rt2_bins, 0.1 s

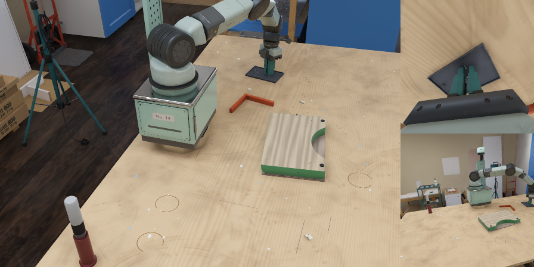R 199 550 777, -2 -3 -100, 82 -57 0, 11. Camera 557 -1236 1749, -30 76 -58, 94 34 -5

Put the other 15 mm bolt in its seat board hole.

0 127 128 128 128 128 128 254
